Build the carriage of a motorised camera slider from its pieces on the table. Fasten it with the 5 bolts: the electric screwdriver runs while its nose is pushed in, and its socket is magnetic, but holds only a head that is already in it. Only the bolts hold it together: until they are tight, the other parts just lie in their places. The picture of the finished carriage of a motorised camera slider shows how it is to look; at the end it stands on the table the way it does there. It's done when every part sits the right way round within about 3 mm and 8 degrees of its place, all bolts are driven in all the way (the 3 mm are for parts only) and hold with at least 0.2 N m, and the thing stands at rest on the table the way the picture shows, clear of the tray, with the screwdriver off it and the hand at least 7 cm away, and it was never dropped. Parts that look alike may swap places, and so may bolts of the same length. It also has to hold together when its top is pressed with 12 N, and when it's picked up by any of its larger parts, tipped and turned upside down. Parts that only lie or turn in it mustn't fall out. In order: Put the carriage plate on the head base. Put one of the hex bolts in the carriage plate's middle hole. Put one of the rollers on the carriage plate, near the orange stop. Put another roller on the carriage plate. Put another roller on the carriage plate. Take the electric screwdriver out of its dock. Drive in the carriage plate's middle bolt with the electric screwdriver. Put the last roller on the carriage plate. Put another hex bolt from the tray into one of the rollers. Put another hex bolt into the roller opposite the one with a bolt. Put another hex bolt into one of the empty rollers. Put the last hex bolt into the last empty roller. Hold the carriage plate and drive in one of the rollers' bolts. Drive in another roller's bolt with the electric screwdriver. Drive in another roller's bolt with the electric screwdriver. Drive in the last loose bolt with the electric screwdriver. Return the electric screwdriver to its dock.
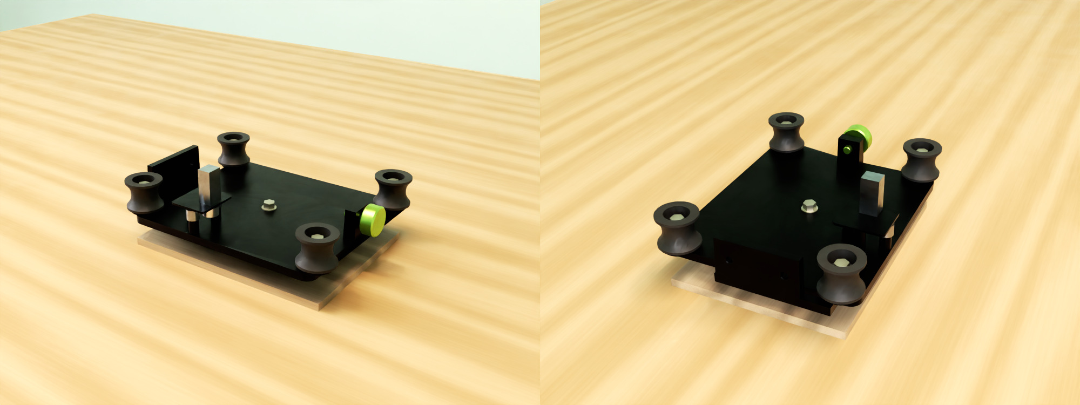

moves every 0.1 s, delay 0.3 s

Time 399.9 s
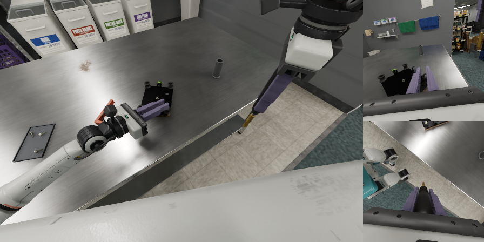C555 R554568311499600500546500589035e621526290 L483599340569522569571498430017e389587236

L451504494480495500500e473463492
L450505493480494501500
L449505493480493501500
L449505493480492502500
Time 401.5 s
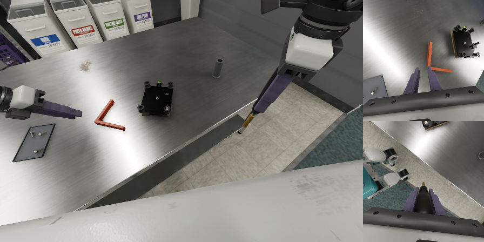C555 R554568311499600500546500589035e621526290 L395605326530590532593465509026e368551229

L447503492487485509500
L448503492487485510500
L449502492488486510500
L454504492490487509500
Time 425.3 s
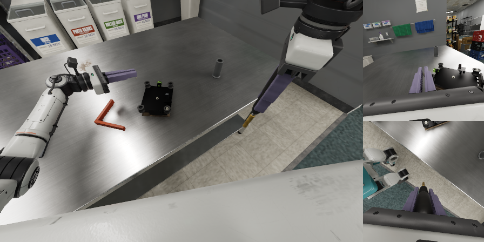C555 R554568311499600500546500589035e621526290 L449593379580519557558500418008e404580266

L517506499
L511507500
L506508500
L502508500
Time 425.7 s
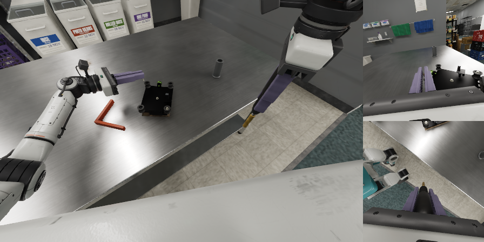C555 R554568311499600500546500589035e621526290 L457595379580519557558500418008e406582265

L500507500
L500506500
L500504500
L500504500
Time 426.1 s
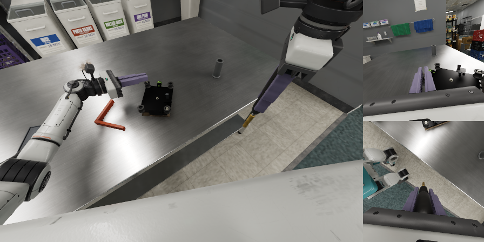C555 R554568311499600500546500589035e621526290 L459599379580519557558500418008e408584265

L499503500
L500503499
L500502499
hold
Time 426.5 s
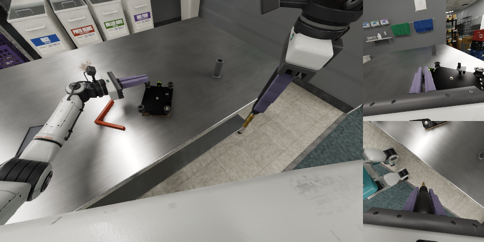C555 R554568311499600500546500589035e621526290 L459601379580519557558500418008e409584265

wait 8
L499500499
hold
L498500498
L498500498
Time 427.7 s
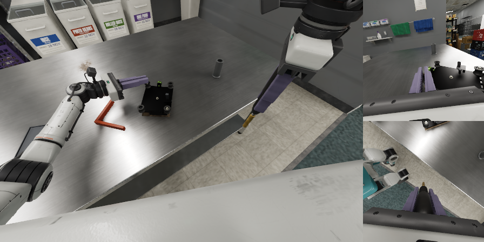C555 R554568311499600500546500589035e621526290 L459601379580519557558500418008e409584265

hold
L498500499
hold
hold
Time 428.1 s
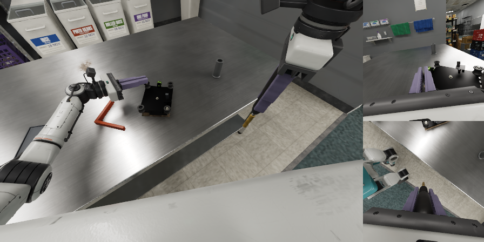C555 R554568311499600500546500589035e621526290 L459601378580519557558501418008e409585265

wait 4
L502501500
L504501500
L504500499
L503499498
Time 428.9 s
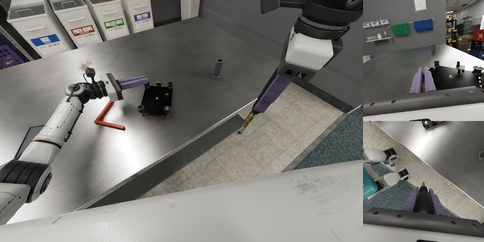C555 R554568311499600500546500589035e621526290 L459601378580519557557500418008e409585264

L502500498
hold
hold
hold
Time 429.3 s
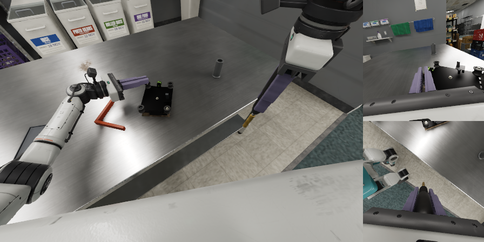C555 R554568311499600500546500589035e621526290 L460601378580519557558501419008e409585264

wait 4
L501500500
L500500502
L499501503
L498502502
L499502501500500500500
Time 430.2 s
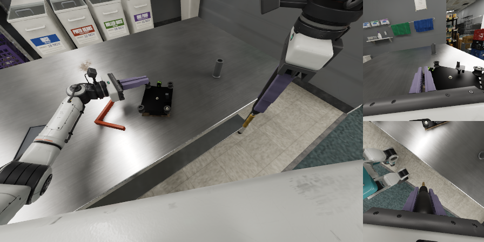C555 R554568311499600500546500589035e621526290 L460601378580519557558501418008e409585264

L500503500
L500503500
L500503500
hold
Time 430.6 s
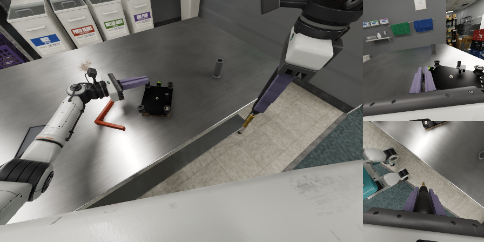C555 R554568311499600500546500589035e621526290 L459602379580519556557500418008e409584265

hold
hold
hold
hold
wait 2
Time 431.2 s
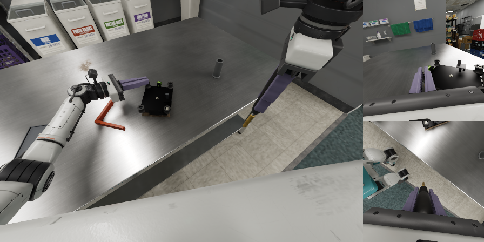C555 R554568311499600500546500589035e621526290 L459603379580519556557500418008e410585266

hold
hold
L502502500
hold
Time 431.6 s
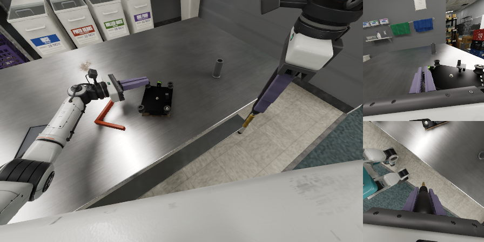C555 R554568311499600500546500589035e621526290 L459603379580519556557500418008e410585266

hold
L501502499
hold
L500502499
hold
L500502500
L500502501
hold
L501502501
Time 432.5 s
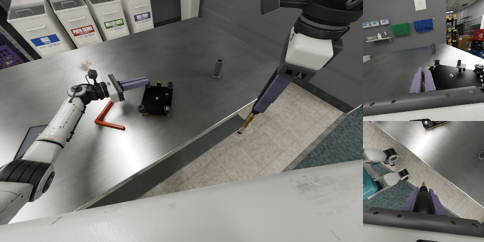C555 R554568311499600500546500589035e621526290 L459603379580518557558501418008e410585265

hold
L502502500
hold
hold
hold
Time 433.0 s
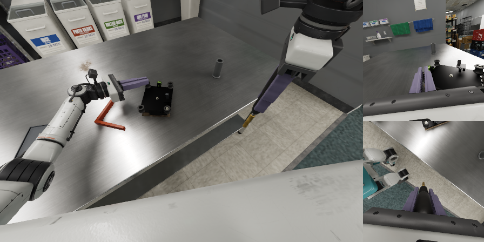C555 R554568312499600500546500589035e621526290 L459603379580519556557500418008e410585266

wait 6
L501502500
L500501500500500500515
L500501500500500500509
hold
hold
hold
hold
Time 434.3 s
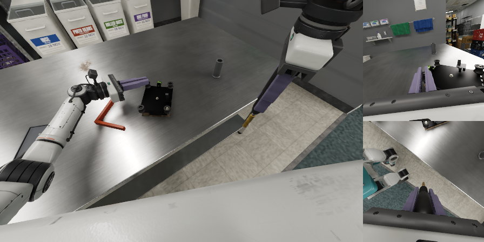C555 R554568311499600500546500589035e621526290 L459603379580519557557501418021e410585265

hold
hold
hold
hold
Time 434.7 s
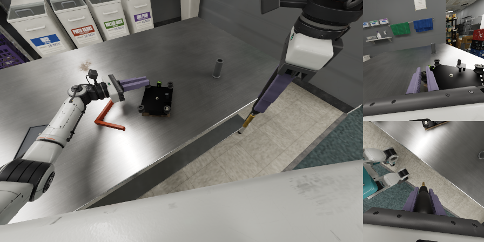C555 R554568311499600500546500589035e621526290 L459603379580519556557501418017e410585265

hold
hold
hold
hold
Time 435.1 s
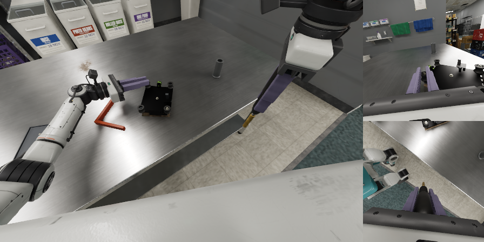C555 R554568311499600500546500589035e621526290 L459603379580519557557501418017e410585265

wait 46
L500499500
L500497500
L499492499499500500500
L496487497496499499500
L490486494490498498500
L484489490484496497505
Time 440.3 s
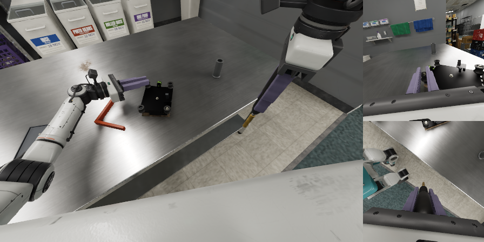C555 R554568311499600500546500589035e621526290 L459603379580519557557501418017e410585265

L477494485477494495500
L472500481472492494500
L469503480469490494500
L468505480468488494500
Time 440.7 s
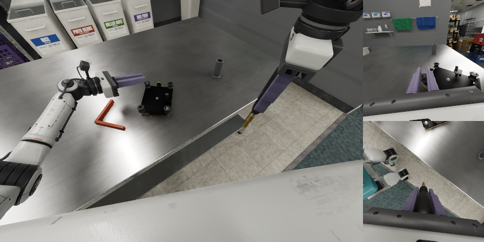C555 R554568311499600500546500589035e621526290 L455598376579525556560487421017e403582263

L468505479469486494500e478485487
L469504479469485494500
L468504479470484494500
L467504479471483495503
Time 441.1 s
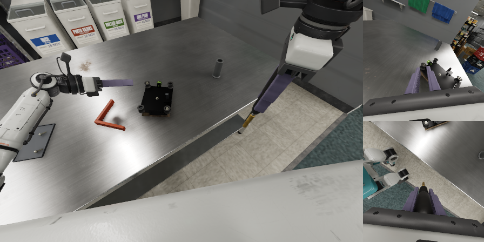C555 R554568311499600500546500589035e621526290 L442599368573542553568451445022e391576256

L467504479471481496500
L467503479472480496500
L467503478473479497500
L467504477474478498497
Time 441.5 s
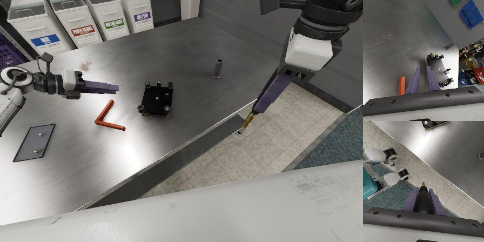C555 R554569311499600500546500589035e621526290 L428601358566559548570429490022e382569251

L467503478475477498500
L467504478475476499500
L467503479476474500500
L467503478478473500500
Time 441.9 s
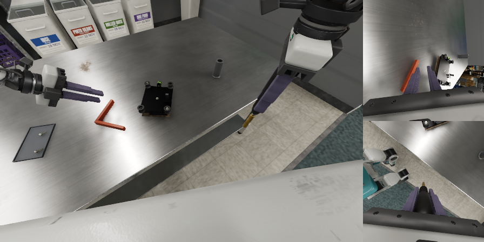C555 R554569311499600500546500589035e621526290 L414603348555573540561432541025e376561246

L467503478479473501500
L467503478480472502500
L467502478481471503505
L467502477482471503503
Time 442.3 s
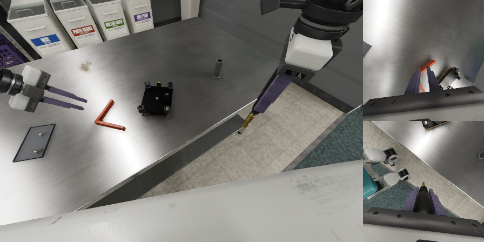C555 R554569311499600500546500589035e621526289 L399605338542585531536453581022e373555242

L466502478484471504500
L465503479485470505500
L466502479486469506500
L466502478487469507500
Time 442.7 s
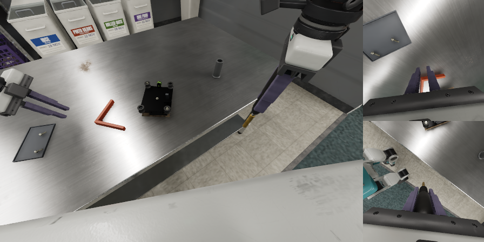C555 R554568311499600500546500589035e621526290 L385605328528594521497480598022e371551239

L467502478489469508500
L470504480491471508500
L476508483492476507500
L482511487494482505504
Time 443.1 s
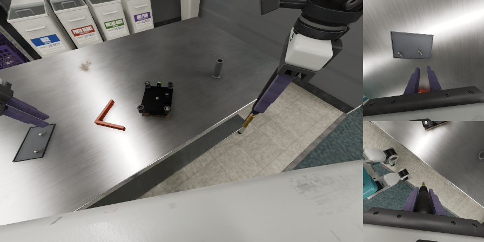C555 R554568311499600500546500589035e621526290 L370606318513599510453497588025e369548237

L490513493497490503500
L495512497499496501500
L498508499
L500504500500500500497
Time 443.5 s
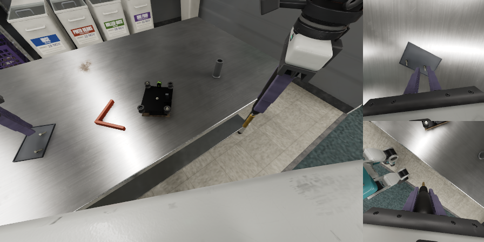C555 R554569311499600500546500589035e621526290 L360609310502600501425501566025e369548236

hold
hold
hold
hold
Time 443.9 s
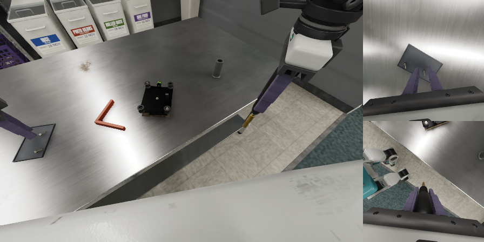C555 R554568311499600500546500589035e621526290 L358613309501600500422501563029e369548236

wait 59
L500500500500500500503
hold
L500501500500500500493
L500505500
L500510499
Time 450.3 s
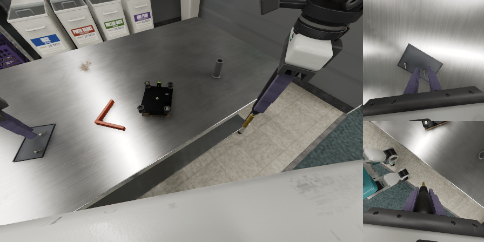C555 R554568311499600500546500589035e621526290 L358613309501600500422501563026e369548236

L499512500
L499511500
L500509500
L500506500
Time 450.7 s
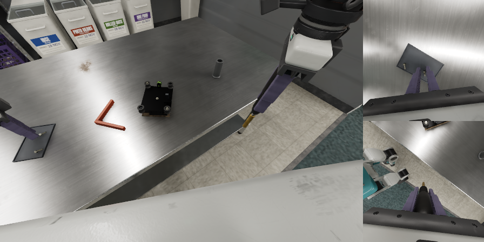C555 R554569311499600500546500589035e621526290 L358616309501600500422501563019e369549236

hold
L500501499
hold
hold
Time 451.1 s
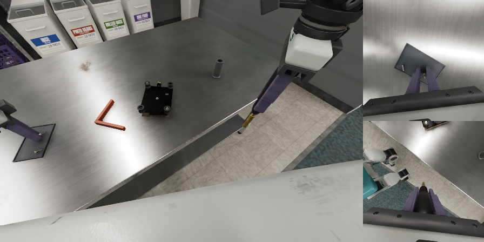C555 R554568311499600500546500589035e621526290 L358619309501600500422501563019e369550236

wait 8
L500500500500500500481
hold
hold
hold
hold
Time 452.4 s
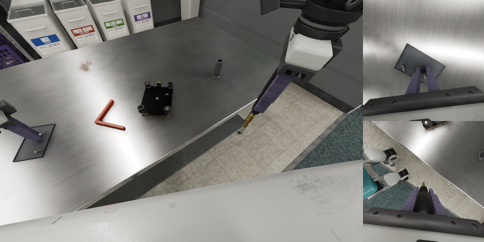C555 R554568311499600500546500589035e621526290 L358619309500600500422501563019e369550235

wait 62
L500499500
L500498500
L501493501500501500500
L502487501500502500500
L509484504502507498500
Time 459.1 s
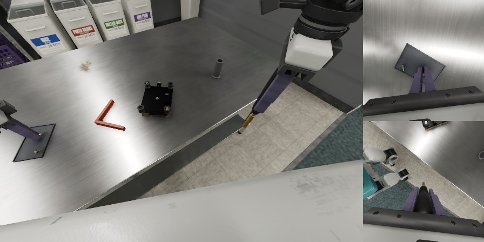C555 R554568311499600500546500589035e621526290 L358619309500600500422501563008e369550235

L519484508504514496500
L528487513506522494500
L535490516509528492500
L540494517511530492500
